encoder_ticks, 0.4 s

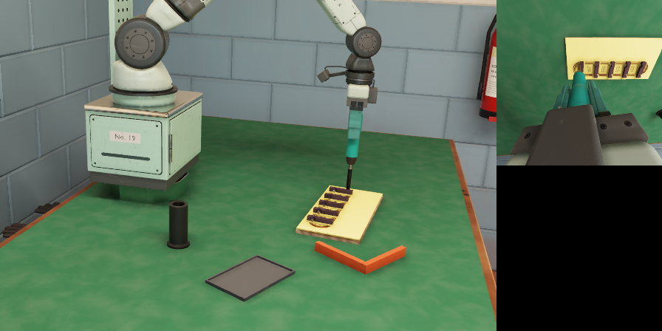R joints -16 44 2 96 -2 41 15, 495 117 175, -1 -1 -100, 7 -100 1, 34. Camera 577 -1385 552, -21 93 -31, 97 24 4
1870,2544,2066,3137,2022,2519,2216,34

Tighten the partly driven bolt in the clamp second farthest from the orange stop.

1858,2542,2059,3145,2018,2508,2226,0
